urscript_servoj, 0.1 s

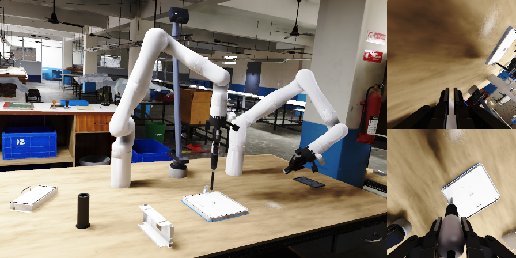R joints 39 22 -18 95 7 64 1, 324 14 233, 0 1 -100, 86 -50 -1, 34. L joints -46 48 -14 93 -9 80 28, 356 444 111, -36 -62 -70, 28 -79 55, 8. Camera 1456 -725 551, -86 47 -18, 47 88 8
servoj([0.6855, 0.3848, -0.3080, 1.6508, 0.1176, 1.1206, 0.0200]) # right
rq_move(153) # right
servoj([-0.8012, 0.8452, -0.2501, 1.6283, -0.1521, 1.4010, 0.4805]) # left
rq_move(231) # left

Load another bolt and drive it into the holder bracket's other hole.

servoj([0.6852, 0.3833, -0.3082, 1.6494, 0.1172, 1.1227, 0.0205]) # right
rq_move(255) # right
servoj([-0.7767, 0.8023, -0.1714, 1.6357, -0.1551, 1.3774, 0.3259]) # left
rq_move(228) # left
